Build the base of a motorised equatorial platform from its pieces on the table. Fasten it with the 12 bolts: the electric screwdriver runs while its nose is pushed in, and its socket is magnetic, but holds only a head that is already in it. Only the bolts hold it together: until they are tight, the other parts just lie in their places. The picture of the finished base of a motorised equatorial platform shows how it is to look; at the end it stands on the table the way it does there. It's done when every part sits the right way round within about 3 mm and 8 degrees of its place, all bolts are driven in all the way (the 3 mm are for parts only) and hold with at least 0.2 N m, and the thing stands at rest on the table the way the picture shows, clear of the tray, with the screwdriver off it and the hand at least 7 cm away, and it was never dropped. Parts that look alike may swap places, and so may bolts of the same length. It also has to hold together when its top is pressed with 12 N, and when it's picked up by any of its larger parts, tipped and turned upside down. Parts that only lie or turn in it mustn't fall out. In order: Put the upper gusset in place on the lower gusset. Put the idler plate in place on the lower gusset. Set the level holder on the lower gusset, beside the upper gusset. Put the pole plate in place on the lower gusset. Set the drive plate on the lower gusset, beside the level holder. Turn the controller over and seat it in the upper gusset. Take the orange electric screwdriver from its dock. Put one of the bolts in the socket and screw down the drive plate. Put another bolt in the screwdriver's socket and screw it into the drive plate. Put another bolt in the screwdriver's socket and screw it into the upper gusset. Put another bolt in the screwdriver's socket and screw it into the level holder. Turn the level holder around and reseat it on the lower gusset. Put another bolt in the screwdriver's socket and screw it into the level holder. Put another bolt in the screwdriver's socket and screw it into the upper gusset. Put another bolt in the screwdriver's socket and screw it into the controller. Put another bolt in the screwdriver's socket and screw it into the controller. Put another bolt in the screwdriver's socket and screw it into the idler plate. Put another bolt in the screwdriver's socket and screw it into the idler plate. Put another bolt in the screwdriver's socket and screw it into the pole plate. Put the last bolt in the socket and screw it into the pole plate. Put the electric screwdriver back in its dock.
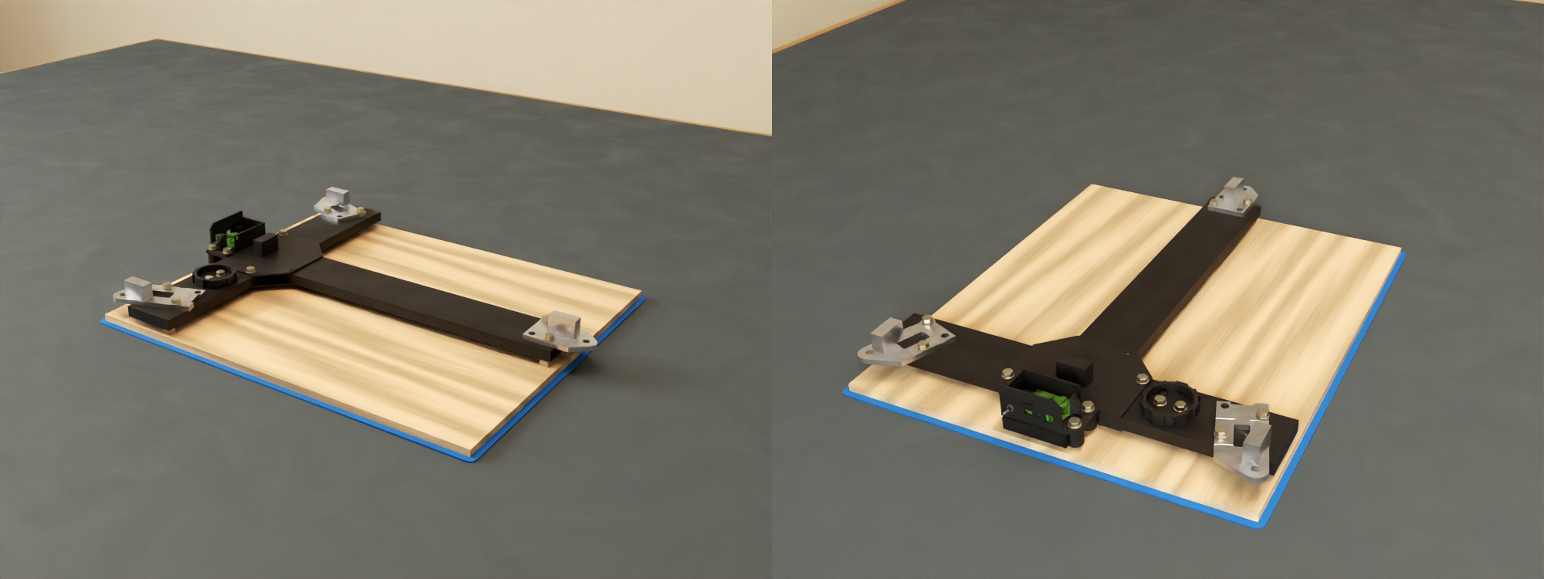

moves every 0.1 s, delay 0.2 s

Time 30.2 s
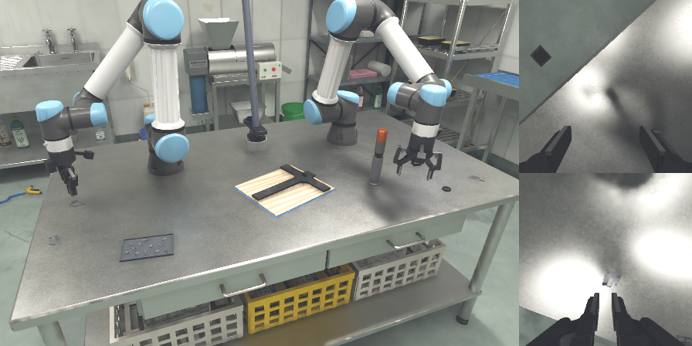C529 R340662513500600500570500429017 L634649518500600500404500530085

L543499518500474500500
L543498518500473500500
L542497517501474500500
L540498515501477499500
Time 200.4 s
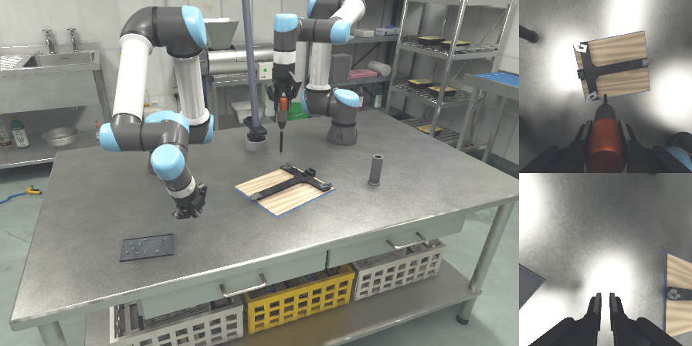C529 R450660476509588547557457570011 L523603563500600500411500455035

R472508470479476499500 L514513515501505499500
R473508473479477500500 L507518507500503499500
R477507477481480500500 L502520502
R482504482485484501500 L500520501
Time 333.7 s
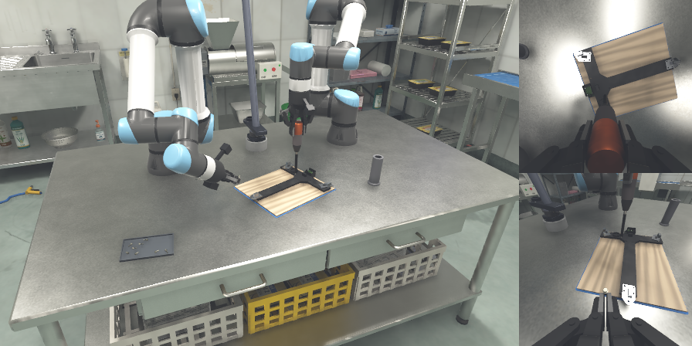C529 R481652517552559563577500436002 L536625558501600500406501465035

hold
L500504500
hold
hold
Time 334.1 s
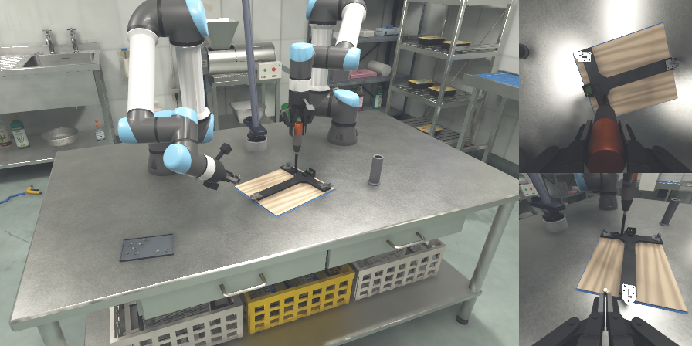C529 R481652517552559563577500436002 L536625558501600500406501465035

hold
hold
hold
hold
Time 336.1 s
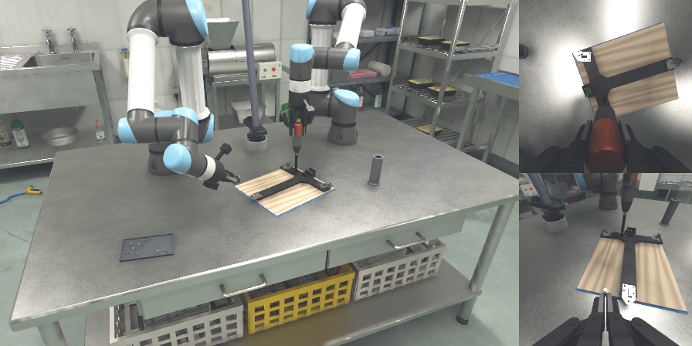C529 R481652517552559563577500436002 L536626558501600500406501465035

hold
hold
hold
hold
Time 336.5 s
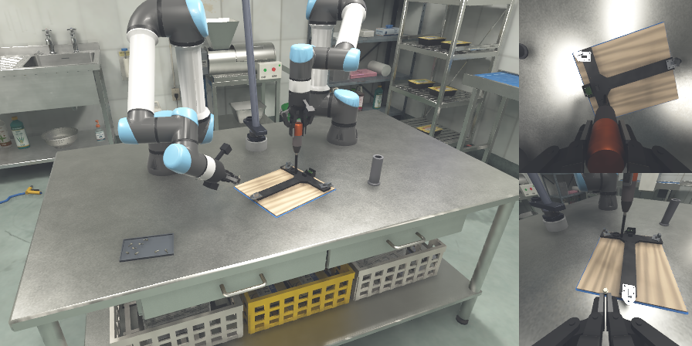C529 R481652517552559563577500436002 L536626558501600500406501465035

hold
hold
hold
hold
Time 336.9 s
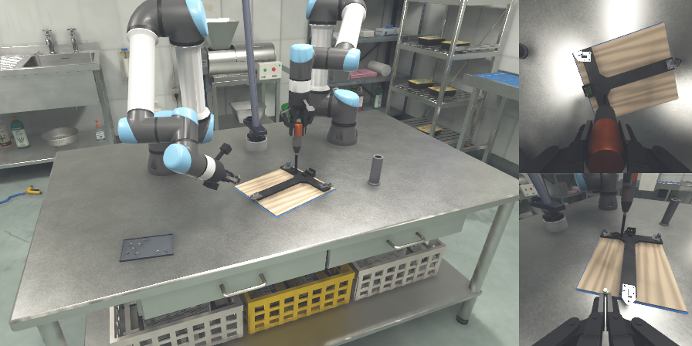C529 R481652517552559563577500436002 L536626558501600500406501465035

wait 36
L500499501
L500493501
L500485500
L499476499
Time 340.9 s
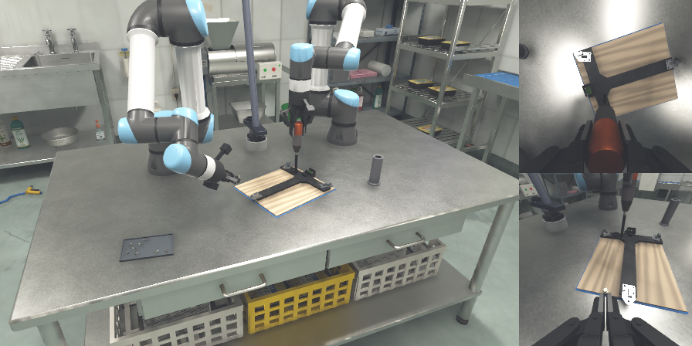C529 R481652517552559563577500436002 L536625558501600500406501465035

L490473493500503500500
L478475485500507500500
L470481478501510500500
L465485474500512500500
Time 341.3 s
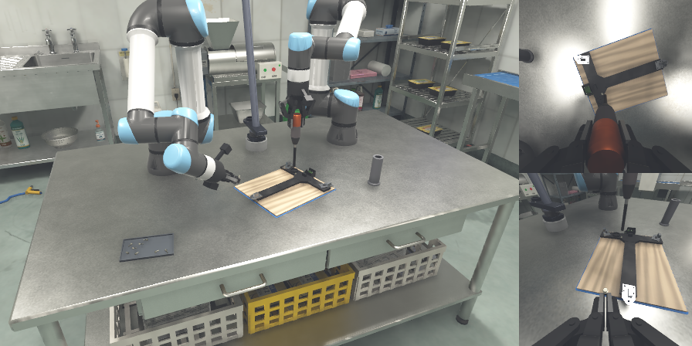C529 R480652517552559563577500436002 L532616556501600499405501468035

L463489472500512500500
L462489471500512501500
L464489471500512501500
L465489471499512501500
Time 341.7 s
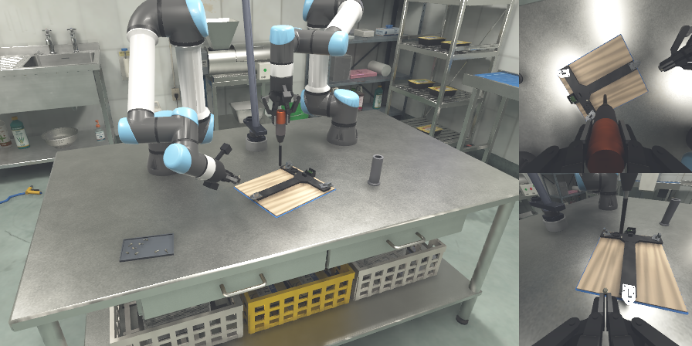C529 R481652517551559563577501436002 L517610545502600500401502485035

L466489473499512501500
L466487475500512501500
L467487475500512501500
L467488475500512501500
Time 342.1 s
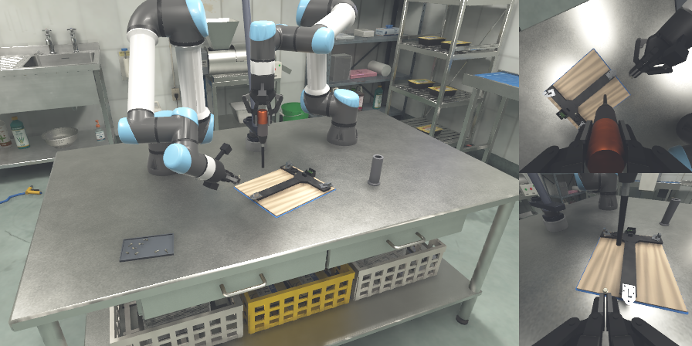C529 R481652517551559562577501436002 L501605532501600500400501504035

L469490478500511500500
L472491480499509500500
L480495486499507501500
L488500492500504501500
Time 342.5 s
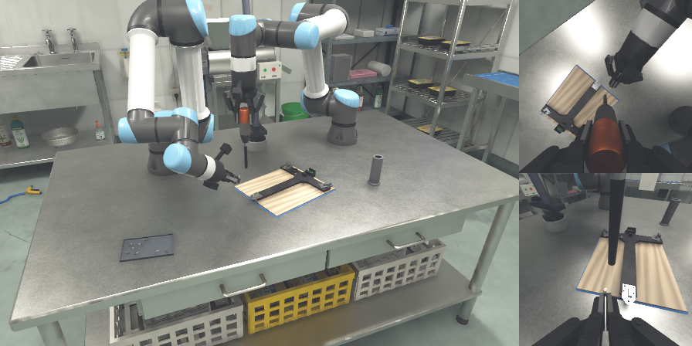C529 R481652517551559563577501436002 L487600522501600500402501521035

L494501496
L498500499500501500500
hold
hold
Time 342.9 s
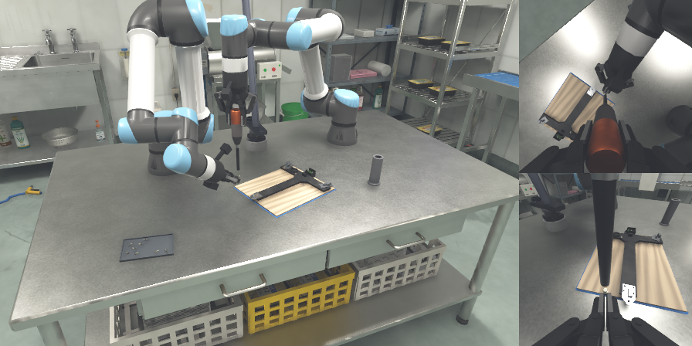C529 R480652517551559563577500436002 L482600519500600500403500526035

hold
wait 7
L501503500
L501509500
L501511500
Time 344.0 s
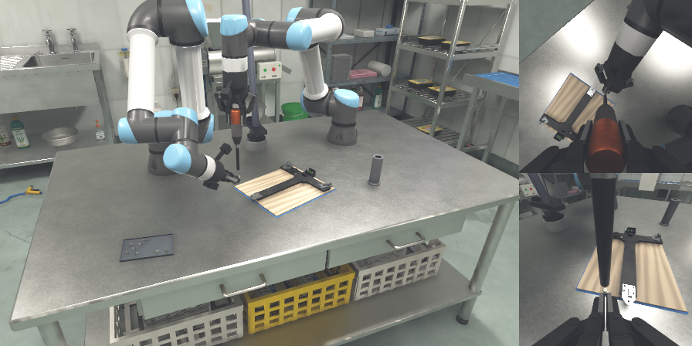C529 R481652517552559563577500436002 L482600519500600499404500527035

L501510501
R500499500 L500507500
L500504500
hold
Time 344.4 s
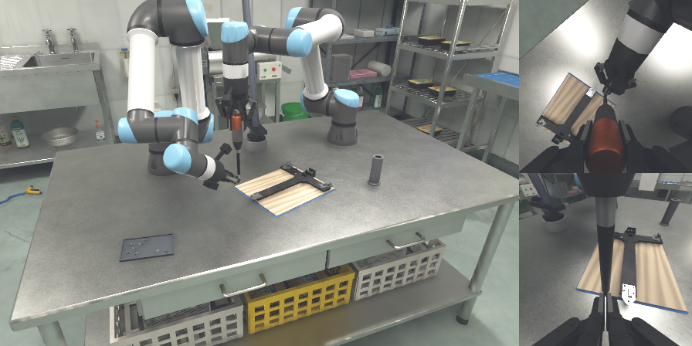C529 R481652517552559563577500436002 L483605519500600500404500527035

L500501500
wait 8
L500500500500497500500
L500500500500481500500
L500500500500463500500
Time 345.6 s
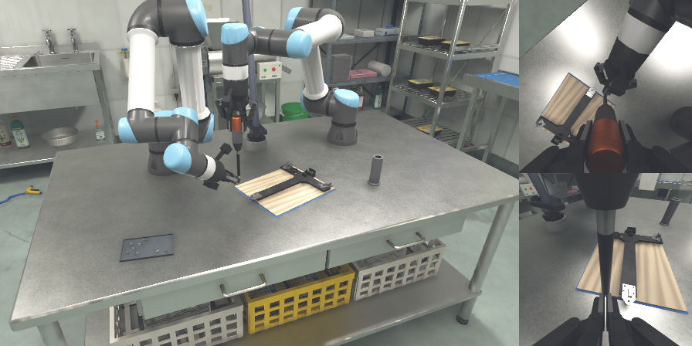C529 R481652517551559562577501436002 L483606519500600500404500527035

L500500500500456500500
L500500500500457500500
L500500500500470500500
hold
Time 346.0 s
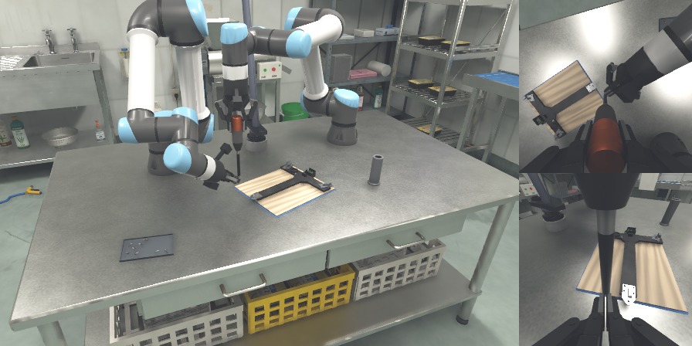C529 R481652517551559562577500436002 L483606519501600500402501481035

L500501500500506501500
L500501500500518501500
L500501500500509500500
L499501500500493500500
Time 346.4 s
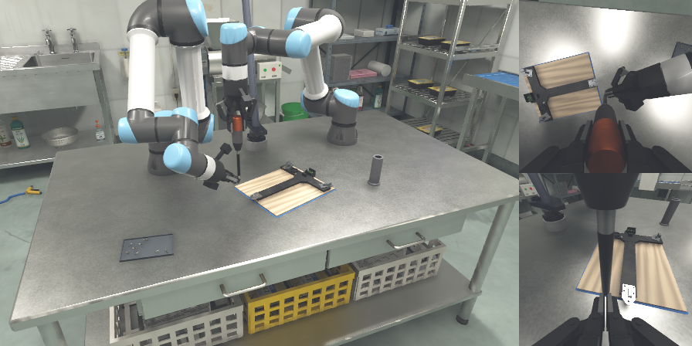C529 R481652517551559562577500436002 L483606519501600500408501460035

hold
L500501500499501500500
hold
hold
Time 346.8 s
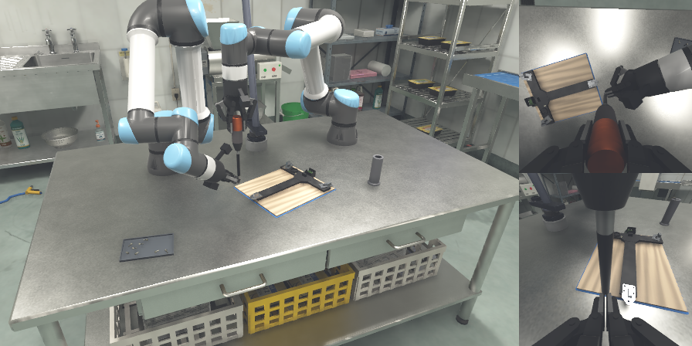C529 R481652517551559562577501436002 L483606519501600500407501462035

L500500499500501500500
hold
hold
L500501500
